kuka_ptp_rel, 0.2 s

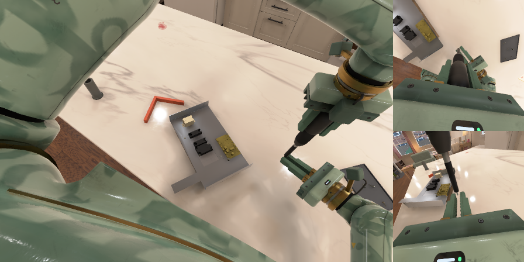R joints 0 12 -3 105 102 -72 126, 434 -102 111, 43 87 -23, 90 -44 1, 9. L joints 118 -8 -113 78 142 -84 112, 439 -91 268, -1 0 -100, 19 -98 0, 34. Torso joints 338. Base. Head 28 58. Camera 127 32 600, 47 25 -85, 47 -88 0

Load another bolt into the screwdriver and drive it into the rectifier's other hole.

R: PTP_REL {A1 -0.15, A2 0.21, A3 0.16, A4 0.00, A5 0.33, A6 -0.06, A7 -0.17}
R: GRIP(9.7)
L: PTP_REL {A1 1.25, A2 1.74, A3 0.69, A4 1.95, A5 0.65, A6 -0.82, A7 -0.52}
L: GRIP(24.6)
